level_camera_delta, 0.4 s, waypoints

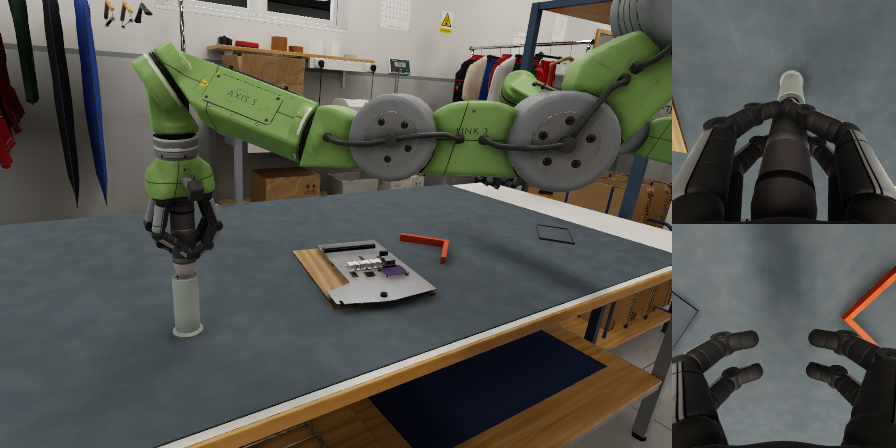R 456 238 1110, 0 100 0, -92 0 -40, 44, tips 18 -30 131, 18 30 131, -18 30 131, -18 -30 131. L -219 255 614, 0 99 11, -85 6 -52, 0, tips 22 3 141, 18 -9 143, -18 -8 143, -18 18 146. Base. Camera 404, 2 31 95, 100 -6 0

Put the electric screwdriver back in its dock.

R500500500i500500500m500500500r500500500 L500503500500500500528t498527505i500481503m500479503r500510500 B500500500
